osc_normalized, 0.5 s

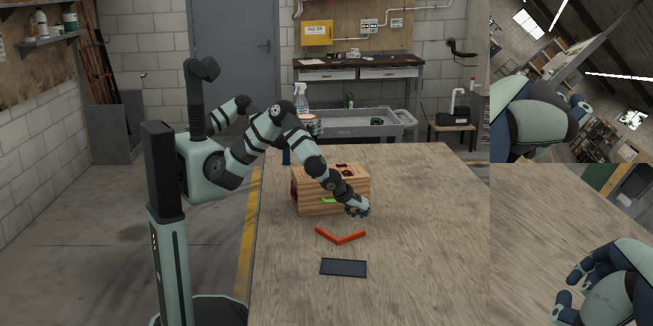R 403 -522 142, 14 26 -96, 87 -50 0, 2, tips 15 29 90, 15 51 92, 5 37 62, -8 34 56. L 465 -204 369, -11 -94 31, -98 5 -21, 0, tips 33 -54 86, 17 -30 64, 5 -28 60, -8 -26 54. Base. Camera -539 -1698 892, 39 85 -34, 90 -43 -5

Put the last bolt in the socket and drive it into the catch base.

[0.000, 0.000, 0.000, 0.000, 0.000, 0.000, 0.95, 0.000, 0.000, 0.000, 0.000, 0.000, 0.000, 0.000, 0.000, 0.000, 0.000, 0.000, 0.000, -0.001, -0.019, -0.043, 0.000, 0.000, 0.000, 1.00, 0.000, 0.000, 0.000, 0.000, 0.000, 0.000, 0.000, 0.000, 0.000, 0.003, -0.006, 0.007, 0.000, 0.000, 0.000]
